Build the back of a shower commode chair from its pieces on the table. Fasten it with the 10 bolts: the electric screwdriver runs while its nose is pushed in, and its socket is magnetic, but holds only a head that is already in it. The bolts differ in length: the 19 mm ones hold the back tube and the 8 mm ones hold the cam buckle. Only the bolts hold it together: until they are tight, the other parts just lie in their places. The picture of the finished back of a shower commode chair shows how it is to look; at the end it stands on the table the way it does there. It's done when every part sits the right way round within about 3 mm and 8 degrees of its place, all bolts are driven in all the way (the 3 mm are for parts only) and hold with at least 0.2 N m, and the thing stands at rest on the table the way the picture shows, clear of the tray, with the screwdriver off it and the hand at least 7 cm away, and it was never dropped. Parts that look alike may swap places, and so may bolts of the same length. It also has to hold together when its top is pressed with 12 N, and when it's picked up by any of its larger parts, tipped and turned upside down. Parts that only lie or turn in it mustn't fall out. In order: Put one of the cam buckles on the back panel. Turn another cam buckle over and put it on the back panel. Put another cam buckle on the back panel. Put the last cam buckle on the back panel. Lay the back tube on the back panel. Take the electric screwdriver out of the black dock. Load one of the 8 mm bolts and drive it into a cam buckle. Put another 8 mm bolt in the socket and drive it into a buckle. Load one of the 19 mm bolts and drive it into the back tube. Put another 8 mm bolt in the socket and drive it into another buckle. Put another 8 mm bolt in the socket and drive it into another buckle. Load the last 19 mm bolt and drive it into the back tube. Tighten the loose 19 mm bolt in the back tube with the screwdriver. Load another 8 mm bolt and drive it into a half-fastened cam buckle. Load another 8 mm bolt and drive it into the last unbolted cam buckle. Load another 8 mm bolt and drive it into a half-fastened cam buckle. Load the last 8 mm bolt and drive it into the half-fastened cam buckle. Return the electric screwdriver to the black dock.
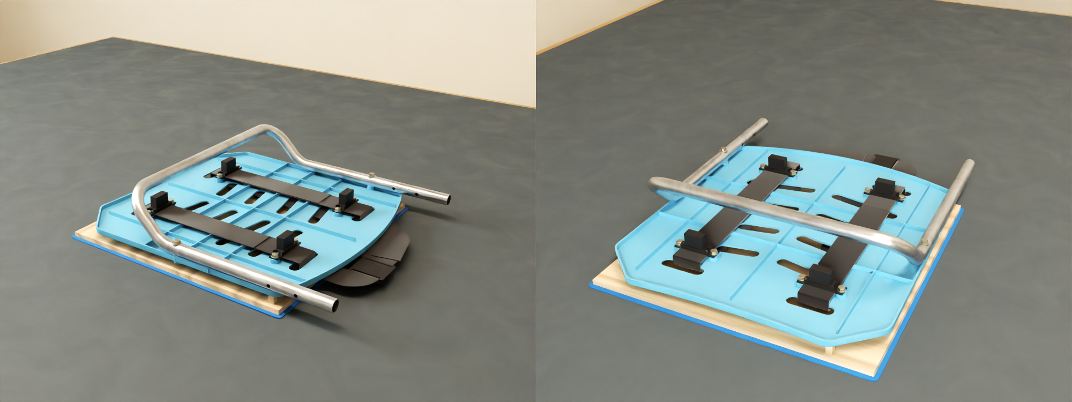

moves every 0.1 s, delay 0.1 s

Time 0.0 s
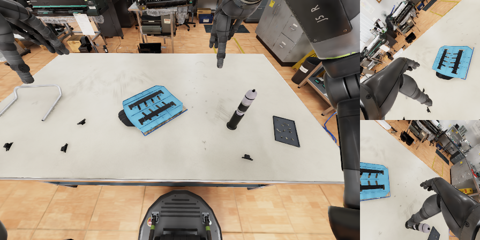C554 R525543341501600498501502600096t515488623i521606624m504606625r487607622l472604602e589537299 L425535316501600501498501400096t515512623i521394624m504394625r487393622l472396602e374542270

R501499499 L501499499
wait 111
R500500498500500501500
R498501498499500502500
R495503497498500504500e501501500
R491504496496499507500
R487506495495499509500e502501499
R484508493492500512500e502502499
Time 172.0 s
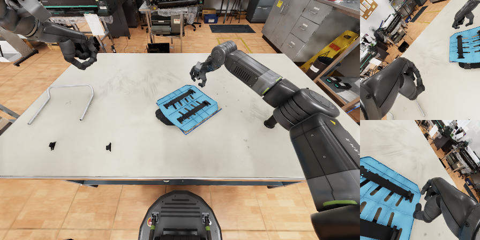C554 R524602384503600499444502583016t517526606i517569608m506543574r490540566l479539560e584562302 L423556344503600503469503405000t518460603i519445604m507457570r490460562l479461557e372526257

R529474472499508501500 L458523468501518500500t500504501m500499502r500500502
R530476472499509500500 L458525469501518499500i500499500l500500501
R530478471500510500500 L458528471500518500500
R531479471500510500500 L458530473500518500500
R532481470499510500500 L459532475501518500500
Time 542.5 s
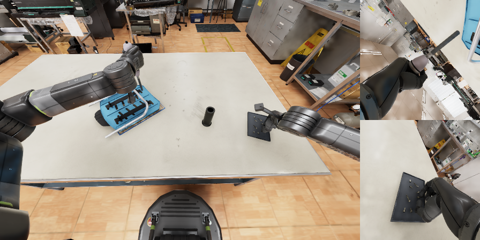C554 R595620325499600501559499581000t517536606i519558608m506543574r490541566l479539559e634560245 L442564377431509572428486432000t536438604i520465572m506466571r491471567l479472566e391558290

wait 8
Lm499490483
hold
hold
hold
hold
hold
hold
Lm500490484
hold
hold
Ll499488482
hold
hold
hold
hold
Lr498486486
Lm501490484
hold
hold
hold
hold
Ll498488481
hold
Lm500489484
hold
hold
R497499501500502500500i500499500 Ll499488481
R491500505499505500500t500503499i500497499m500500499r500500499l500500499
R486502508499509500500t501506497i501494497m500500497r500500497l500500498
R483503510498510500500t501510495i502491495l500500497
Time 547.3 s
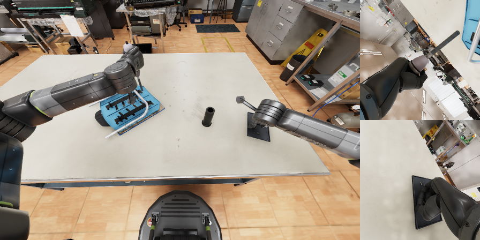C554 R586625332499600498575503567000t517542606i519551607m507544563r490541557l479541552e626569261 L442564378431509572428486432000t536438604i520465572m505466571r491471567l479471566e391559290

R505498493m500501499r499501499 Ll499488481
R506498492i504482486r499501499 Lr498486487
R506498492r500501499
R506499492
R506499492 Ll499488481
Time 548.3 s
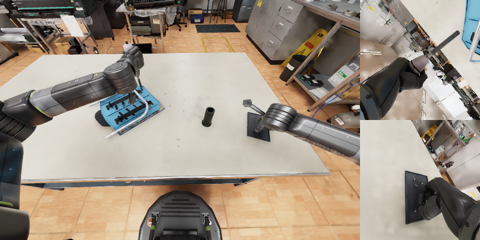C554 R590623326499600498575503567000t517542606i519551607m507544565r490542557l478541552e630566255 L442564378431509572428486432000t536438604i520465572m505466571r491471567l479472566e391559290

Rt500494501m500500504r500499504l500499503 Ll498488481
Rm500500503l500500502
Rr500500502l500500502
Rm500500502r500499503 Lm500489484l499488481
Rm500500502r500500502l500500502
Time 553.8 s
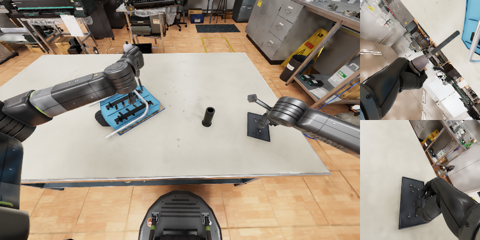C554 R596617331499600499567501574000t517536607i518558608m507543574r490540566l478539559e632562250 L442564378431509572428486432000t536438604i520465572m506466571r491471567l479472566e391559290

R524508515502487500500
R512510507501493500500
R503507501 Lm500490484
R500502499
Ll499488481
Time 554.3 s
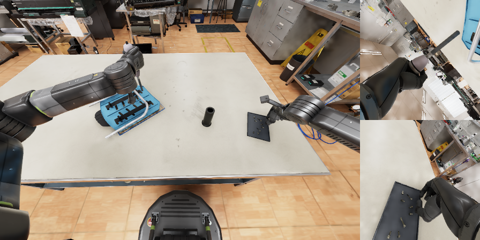C554 R604620336499600500555500584000t517536607i518558608m507543574r490540566l478539559e633561247 L442564378431509572428486432000t536438604i520465572m506466571r491471567l479472566e391559290

hold
Lr498486486
Li501490482
hold
hold
hold
hold
hold
Lm499490484
Ll500487481
Li502490483
hold
hold
Ll499488481
Lm500490483
hold
hold
Lr499486487
Ll499488481
hold
hold
Lm501490484r498486487
hold
hold
hold
hold
hold
Ll498488481
Lm500489484
hold
hold
hold
hold
Ll499487481
hold
Lm499489484
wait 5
R496500501 Lm500489484
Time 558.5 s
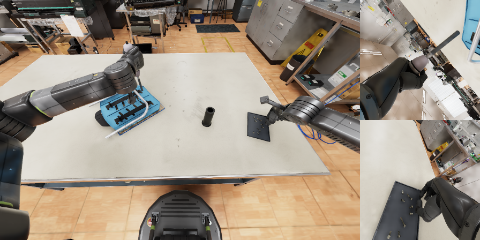C554 R604620336499600500555500584000t517536607i518558608m507543574r490540566l478539559e633561247 L442564378431509572428486432000t536438604i520465572m505466571r491471567l479472566e391559290

R492503504
R487505507
R486506508
R488505506501500500500
R494505503
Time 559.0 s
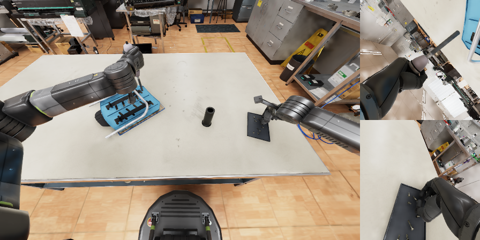C554 R599623339499600501555500584000t517536607i518558608m507543574r490540566l478539559e631564252 L442564378431509572428486432000t536438604i520465572m505466571r491471567l479472566e391559290

R498504500
R500503499
R500502499 Lm501489484
R499502499
R499501499
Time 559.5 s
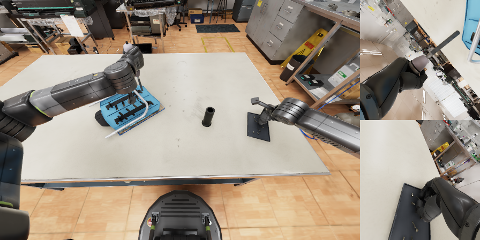C554 R599625339499600501555499583000t517536607i518558608m507543574r490540566l478539559e631565252 L442564378431509572428486432000t536438604i520465572m506466571r491471567l479472566e391559290

hold
hold
hold
Lm500489484
Rt501500500
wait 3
Rt500504500i500495500
hold
Ri501495500
Rt500503500i501496500
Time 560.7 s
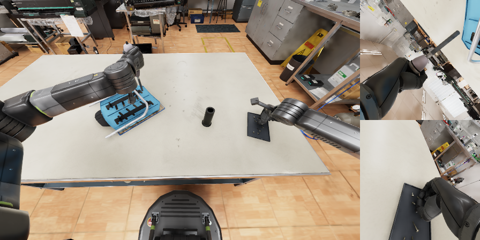C554 R599625339499600501555499583000t518539606i519555608m507543574r490540566l478539559e631565252 L442564378431509572428486432000t536438604i520465572m506466571r491471567l479472566e391559290

R500499499t499500500i500500501 Lm499489485
R500497499t500501499i500499499r500500499e500496502
R500495499t500502498i500497498m500500497r500500497l500500497
R500492499l501500497
R500492499t501503498m500500497r500500497
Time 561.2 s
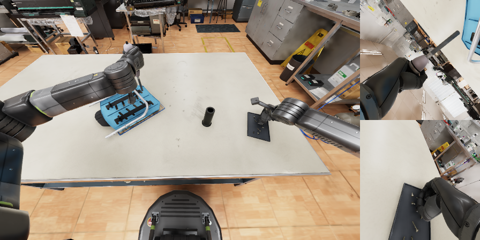C554 R599624339499600501555499583000t518540606i519553608m507543573r490540565l478539559e631564252 L442564378431509572428486432000t536438604i520465572m505466571r491471567l479472566e391559290

Rm500500497r500500497l501501498
R499497499m500500497r500500497l500500498 Lm500489484
Rt500503499m500500497r500500497l500500498
Rm500500497r500500497l500500498
Rm500500497r500501498l500501498
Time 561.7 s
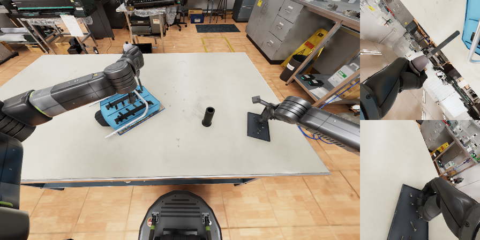C554 R599623339499600501555499583000t518540606i519553608m507543568r490540560l479540555e631563252 L442564378431509572428486432000t536438604i520465572m505466571r491471567l479472566e391559290

Ri501497498m500501498
Rm500501498r499501499l500501499
Rr499501499
Lm501489484
Rr500501499
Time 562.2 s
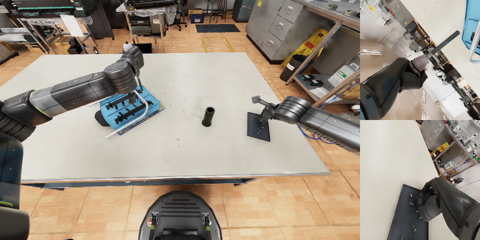C554 R599623339499600501555499583000t518540606i520553608m507544564r490541558l479541552e631563252 L442564378431509572428486432000t536438604i520465572m505466571r491471567l479472566e391559290

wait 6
Lm500490484
hold
hold
Rt501503499
hold
hold
hold
Lm499490484
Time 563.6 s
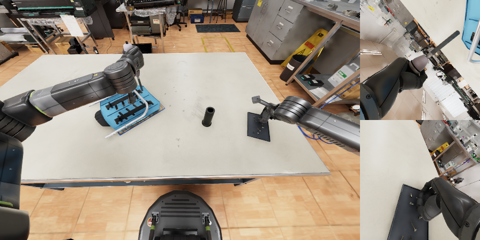C554 R599623339499600501555499583000t518540606i520553608m507544564r490542557l478541552e631563252 L442564378431509572428486432000t536438604i520465572m506466571r491471567l479472566e391559290

hold
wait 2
R499495499500499499500 L502497499499502498500
R499489499i500496498 L506496499499504497500
R499480499501497499500 L509494499498505496500m500490484
R499473500502496499500 L510494499498506496500
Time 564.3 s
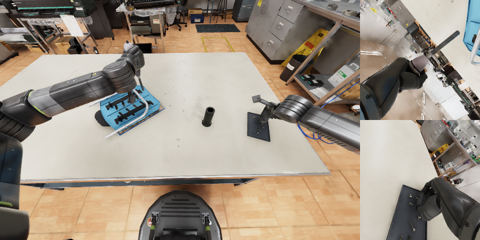C554 R599620339500600501554499584000t518540606i519553608m507544564r490542557l478541552e632562252 L444564378434511574425487435000t536438604i520465572m505466571r491471567l479472566e391558289

R497464504503493498500 L511493499498507495500
R492457510505489497500 L512494498498507495500
R488450515506485495500 L513495498497508494500
R485447519507482494500 L516495498497510493500i502490484
R483445521508481494500 L517495498497511492500
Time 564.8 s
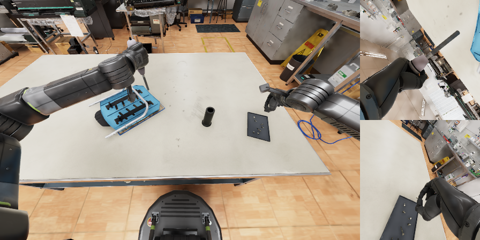C554 R596602344504600508539491591000t518540606i519553608m507544564r490542557l478541552e632559251 L450562378444518581418491444000t536438604i520465572m505466571r491471567l479472566e390558289

R482444521508481494500 L519495497497511492500m501490484
R482444521508481494500e496489514 L519497496497511493500
R482444521508481494500 L519499493497510493500
R480445520509479494500 L518500491497510493500
R477448518511476493500 L518501490497510493500e498499498
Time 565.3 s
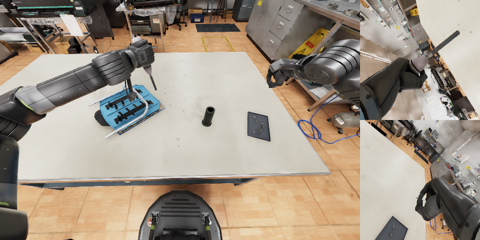C554 R589576354509597523508477597000t518540606i519552608m507544564r490542557l478541552e630555257 L459561376460527588409499459000t536438604i520465572m506466571r491471567l479472566e390557288

R473458513512473492500 L518501489497509494500
R469472507513471491500 L517501488497508494500m500490484
R466484503513469490500 L517502487498508494500
R465493500513468490500 L516503486498508495500
R463497497513468490500 L515503485498507495500i502490483
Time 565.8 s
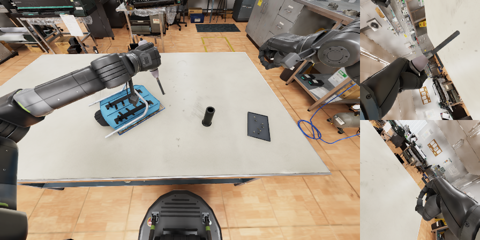C554 R573561361506588547455461580000t518540606i519552608m507544564r490542557l478541552e629553261 L469563371478533592404507474000t536438604i520465572m506466571r491471567l479472566e388559287

R463500494513468491500 L514503485497506495500
R462501490513468491500e500502500 L514503484498506496500
R462501487514468491500 L513503483498506496500
R461501483514468490500 L512504482498505497500
R460501480513467490500 L512505482498505497500
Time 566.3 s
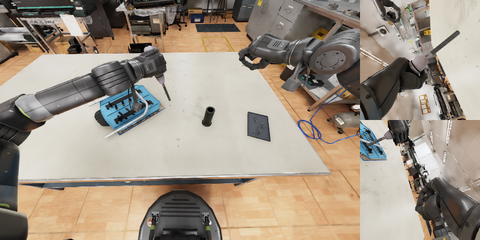C554 R555561357490576564418458538000t518540606i519552608m507544564r490542557l478541552e629555261 L476566364488537592402513483000t536438604i520465572m506466571r491471567l479472566e388561286

R458503478513467490500 L513505481498505497500
R458507476513468490500 L512504482498504497500
R457515474513468490500 L512504482498504497500m499490484
R458523471512469491500 L512504481498504497500
R460532470511472492500 L513504481498505497500e500503499
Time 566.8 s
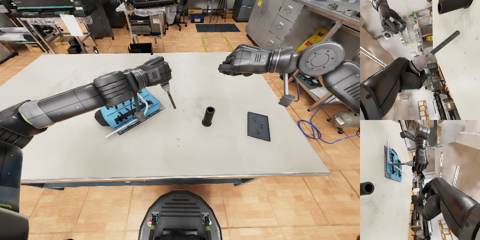C554 R537565348470566568406469488000t518540606i519552608m507544564r490542557l478541552e626560266 L482568357496539592402516489000t536438604i520465572m505466571r491471567l479472566e388563286

R465539470509476493500t500503498 L512504481498504497500i501490483
R468543472508479493500 L511504483499504498500
R469545472508480493500e490520507 L510505485499503498500
R469545473508481494500 L508506488499502498500m500490483
R469545472508481494500 L507507489499502498500
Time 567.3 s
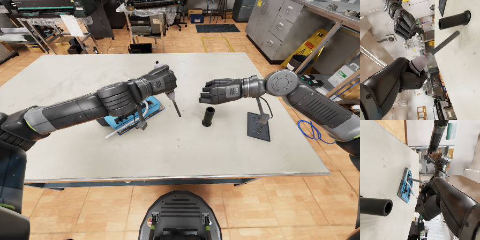C554 R520584335452561563414484451000t518540606i519552608m507544564r490542557l478541552e621570270 L487572349503540591402520494000t535438604i519465572m505466571r491471567l479472566e388566286

R470545472507481494500 L507507490i502490483
R470544471508481494500e484520511 L506506491499501499500
R474540475507483495500 L505506493
R479533480506486495500 L503505495499501500500
R487520487503491497500 L502504497
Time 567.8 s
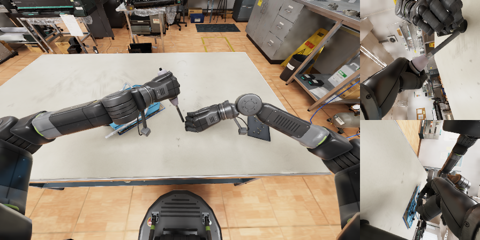C554 R505605322439559554433500425000t518540606i519552608m507544564r490542557l478541552e613581274 L490575345505541591402522496000t536438604i520465572m505466571r491471567l479472566e390571286

R493509493 L502504497m501490484
L502503498
R500499499 L501501498
hold
hold
R500498499
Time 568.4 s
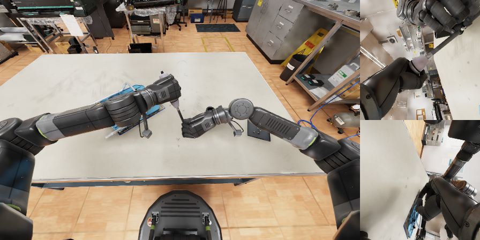C554 R504608320438559552436501423000t518540606i519552608m507544564r490542557l478541552e612582275 L491577345506541591402521496000t536438604i520465572m506466571r491471567l479472566e390572286

hold
hold
Lm500489484
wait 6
Lm499489484
hold
L501499499
L502500498
L502502498
L502502497
L501502497m500489484r499486486
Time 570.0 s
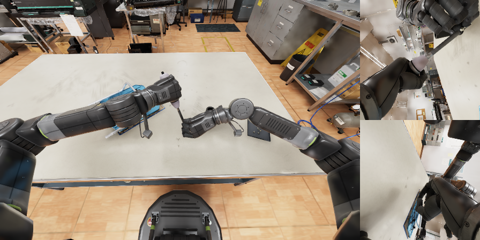C554 R504608320438559552436501423000t518540606i519552608m507544564r490542557l478541552e612582275 L491578345506541591402521496000t536438604i520465572m505466571r491471567l479472566e390572286

L501502497
L501502498
hold
L501500499r498486487
hold
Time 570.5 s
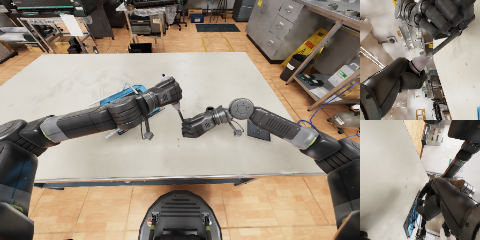C554 R504608320438559552436501423000t518540606i519552608m507544564r490542557l478541552e612582275 L492579345506541591402522496000t536438604i520465572m505466571r492471567l479472566e391574286

Ri501496497
Lm501489484
hold
hold
Rt499502499
hold
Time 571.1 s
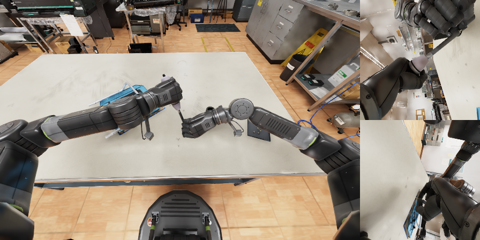C554 R504608320438559552436501423000t518540606i519552608m507544564r490542557l478541552e612582275 L492580345506541591402522496000t536438604i520465572m506466571r491471567l479472566e391574286

Lm500489484
hold
Rt500503499
hold
Rt501509496i502491494m500500501r500500501l500500501
Rt502516491i503485489
Rt503520486i505481484r500500499l501500500 L500501500498500500500
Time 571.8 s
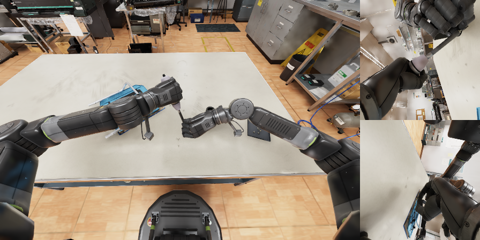C554 R504608320438559552436501423000t518540606i519552608m507544565r490542558l478541553e612582275 L492580345506541591402522496000t536438604i520465572m506466571r491471567l479472566e391574286

Rm500501499l500500499 L500505502496501499500
Rt503521486i505480484r500501498 L501509503494501498500
Rm500501498l500501499 L502511503493502498500e499498500
L503510501495501498500
Rt502521485i505480483 L503508498
